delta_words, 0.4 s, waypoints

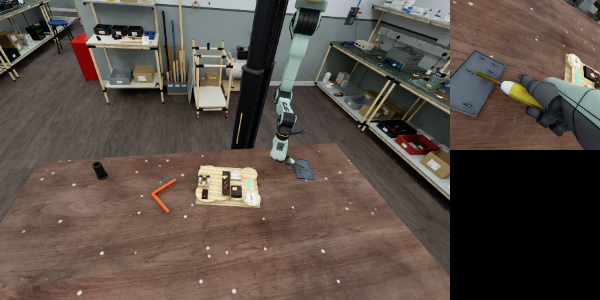R 374 805 822, 12 89 45, -24 46 -86, 0, tips 80 114 95, 28 40 85, 7 38 69, -16 37 60. Base. Camera 1592, 6 68 73, 100 -9 0

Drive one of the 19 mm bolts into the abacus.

R down 5 tipaway 0t499500501i500500497m500504499r500505499 B500500499
